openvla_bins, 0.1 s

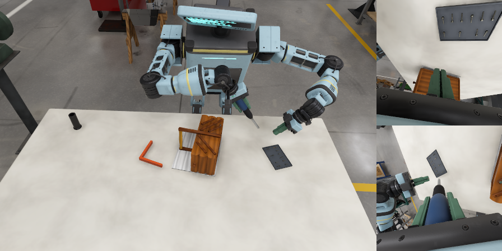R 260 -82 1152, 57 59 57, -82 37 44, 34. L 442 32 1250, -61 54 59, -5 71 -70, 2. Base. Camera 1823, 0 -70 -71

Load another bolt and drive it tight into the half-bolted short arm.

135 133 131 127 135 121 1 128 128 128 128 128 128 0 128 128 128
